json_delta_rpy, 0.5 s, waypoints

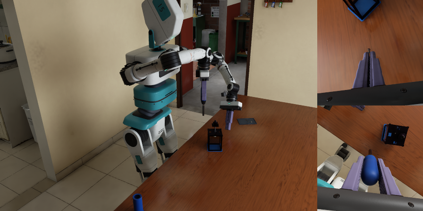R 358 26 1042, 0 0 -100, 48 -88 0, 32. L 462 154 803, 13 -56 -81, -97 9 -22, 2. Base. Camera 1050 -1384 1700, -53 74 -41, 82 56 -5

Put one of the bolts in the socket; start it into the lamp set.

{"right": {"position": {"x": -0.2, "y": 0.0, "z": 0.7}, "grip": 0.17}, "left": {"position": {"x": -35.0, "y": -87.8, "z": 37.7}, "rotation": {"roll": -27.5, "pitch": 7.9, "yaw": 14.9}}}
